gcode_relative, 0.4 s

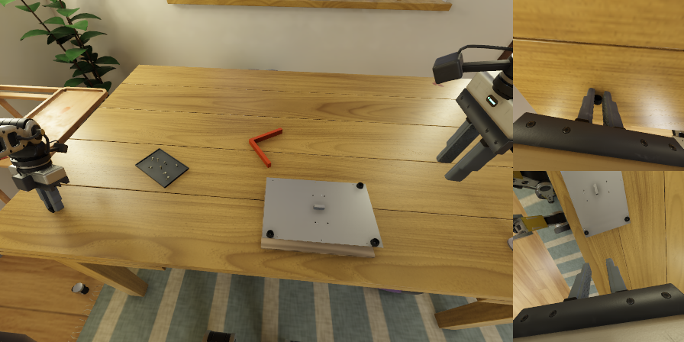R 370 -270 282, 0 0 -100, 100 -8 0, 27. L 379 585 15, -34 6 -94, -16 -99 0, 15. Base. Head 5 50. Camera 117 7 534, 64 6 -77, 10 -100 0

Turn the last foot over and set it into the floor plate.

T2 G91 G1 X0.4 Y-0.8 Z5.9 A-4.2 B-15.7 C-0.2 S0.0
